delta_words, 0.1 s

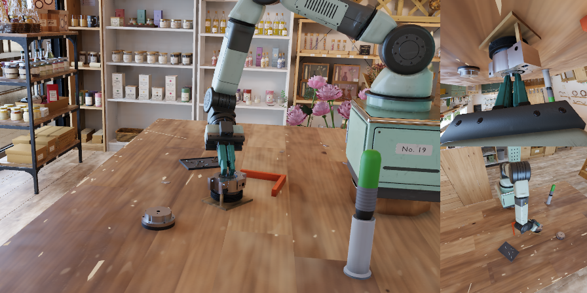R 31 345 1089, 11 59 -80, 99 3 15, 8. Camera 430, 1 26 97, 100 -3 0

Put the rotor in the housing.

R open 12
